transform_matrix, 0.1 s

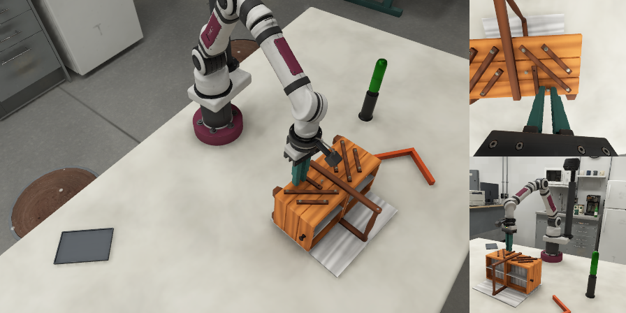R 397 -124 171, 0 0 -100, -27 -96 0, 11. Camera 645 -603 921, -44 45 -78, 77 64 -6
matrix: 0.964 -0.268 0.002 0.397 -0.268 -0.964 -0.004 -0.124 0.003 0.003 -1.000 0.171; gripper: 0.011

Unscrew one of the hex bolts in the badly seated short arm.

gripper: 0.006
